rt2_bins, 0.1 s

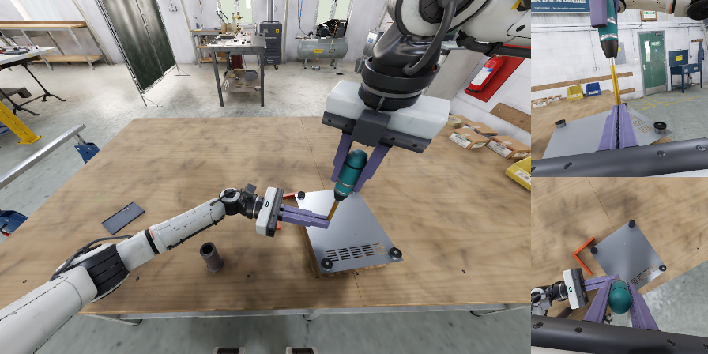R 393 -160 306, 11 -8 -99, -58 -81 0, 33. L 394 -152 145, -25 -97 -1, -97 25 1, 3. Base. Head 0 45. Camera 151 0 553, 71 0 -71, 0 -100 0

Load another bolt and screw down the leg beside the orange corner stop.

0 129 129 128 128 128 142 254 128 128 128 128 128 128 244 128 128 128 128 128
